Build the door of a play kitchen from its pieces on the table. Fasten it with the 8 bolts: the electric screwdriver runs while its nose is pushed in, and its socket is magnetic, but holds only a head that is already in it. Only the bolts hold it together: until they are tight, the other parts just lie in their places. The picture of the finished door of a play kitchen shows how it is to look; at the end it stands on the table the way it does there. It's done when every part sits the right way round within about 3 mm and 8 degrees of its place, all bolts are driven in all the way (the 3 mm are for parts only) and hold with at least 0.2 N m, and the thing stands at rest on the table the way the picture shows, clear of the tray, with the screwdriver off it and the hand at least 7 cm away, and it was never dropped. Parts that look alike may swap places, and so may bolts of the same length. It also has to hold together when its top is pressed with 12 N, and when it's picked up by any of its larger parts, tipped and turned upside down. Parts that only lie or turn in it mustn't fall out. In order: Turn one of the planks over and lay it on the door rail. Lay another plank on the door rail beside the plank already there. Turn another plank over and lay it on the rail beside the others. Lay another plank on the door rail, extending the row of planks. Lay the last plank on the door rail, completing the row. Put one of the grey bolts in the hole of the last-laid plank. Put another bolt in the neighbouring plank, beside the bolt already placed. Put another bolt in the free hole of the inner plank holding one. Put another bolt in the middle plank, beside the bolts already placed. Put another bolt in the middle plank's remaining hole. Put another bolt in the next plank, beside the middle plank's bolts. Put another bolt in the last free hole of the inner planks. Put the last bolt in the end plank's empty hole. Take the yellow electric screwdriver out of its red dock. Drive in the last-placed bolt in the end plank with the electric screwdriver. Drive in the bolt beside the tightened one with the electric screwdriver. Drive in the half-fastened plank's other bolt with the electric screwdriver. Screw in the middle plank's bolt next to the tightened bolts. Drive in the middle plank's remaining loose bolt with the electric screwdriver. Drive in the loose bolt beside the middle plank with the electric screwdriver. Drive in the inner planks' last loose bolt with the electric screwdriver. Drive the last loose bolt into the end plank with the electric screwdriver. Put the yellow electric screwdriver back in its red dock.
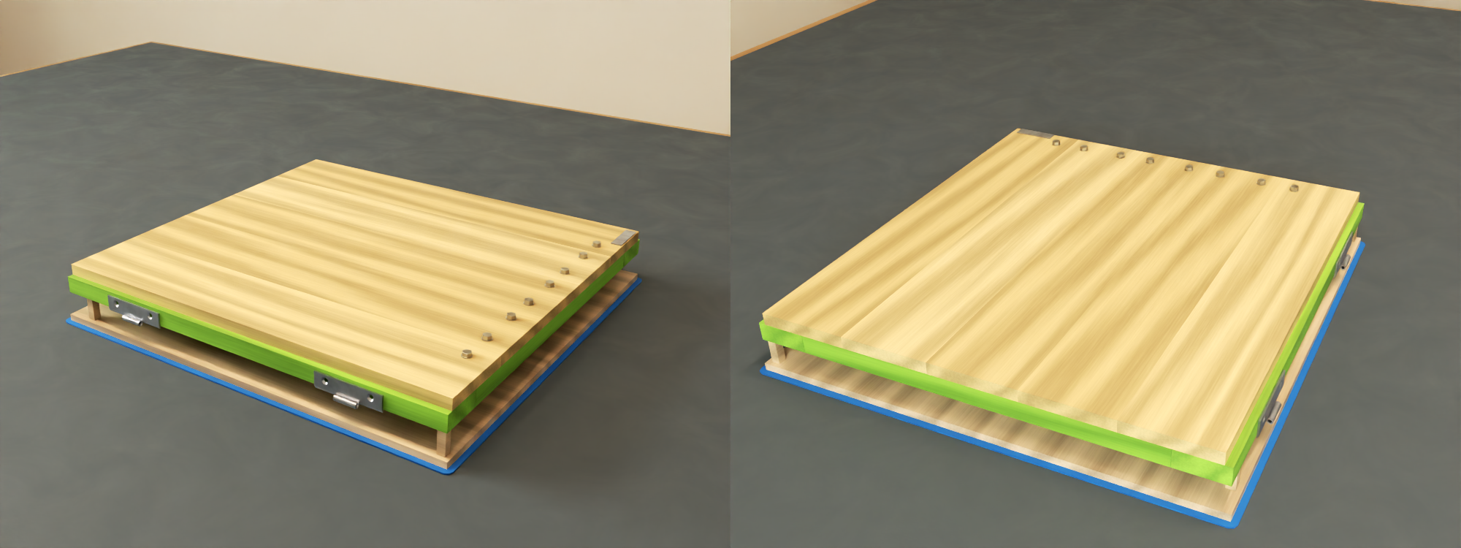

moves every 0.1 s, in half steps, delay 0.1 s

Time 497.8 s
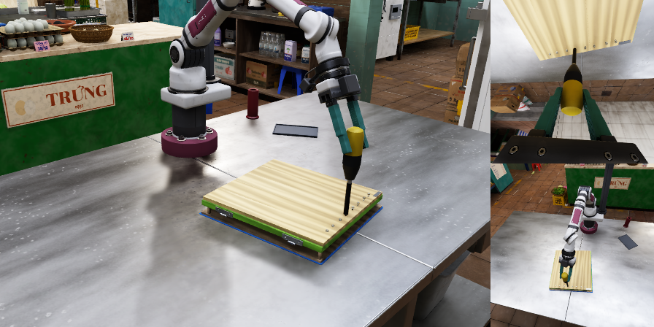C523 R557589477528587459583500556037

hold
hold
hold
R498514501
hold
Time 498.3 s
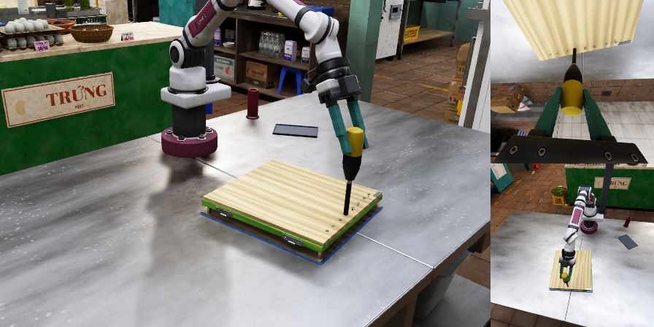C523 R557589477528587459583500556037

hold
hold
R500514500
hold
hold
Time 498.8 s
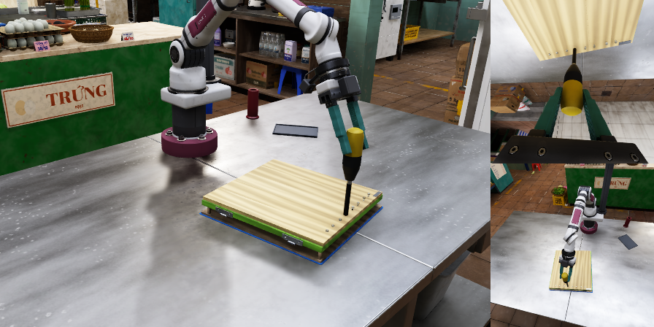C523 R557589477528587459583500556037

R498514501
hold
hold
hold
hold
